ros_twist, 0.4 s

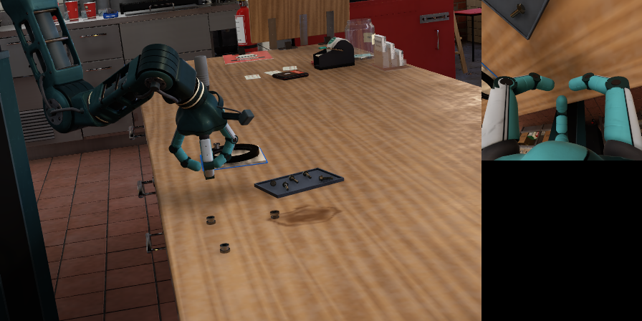R 436 -8 812, -7 19 -98, -54 -83 -12, 27, tips 0 -22 136, 19 11 137, -19 11 136. Base. Camera 995 -1219 1194, -36 89 -27, 93 35 -11

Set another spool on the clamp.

twist: {linear: {x: 0.084, y: -0.201, z: -0.024}, angular: {x: 0.12, y: 0.08, z: -0.04}}
gripper: {position: 0.027}
thumb: {thumb_x: 0.000, thumb_y: 0.000, thumb_z: 0.000}
index: {index_x: 0.000, index_y: 0.000, index_z: 0.000}
middle: {middle_x: 0.000, middle_y: 0.000, middle_z: 0.000}
cmd_vel: {linear: {x: 0.000, y: 0.000}, angular: {z: 0.000}}
